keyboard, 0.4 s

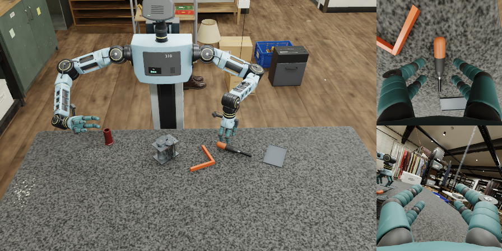R -445 885 1086, 83 -30 -46, -55 -36 -76, 59, tips 19 -38 131, 19 37 131, -19 37 131, -19 -37 130. L 197 1054 1194, 1 100 -1, 50 0 87, 50, tips 19 33 131, 19 -33 131, -19 -33 131, -19 33 131. Base. Camera 1146, 0 63 77, 100 0 0

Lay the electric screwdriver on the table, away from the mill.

esc
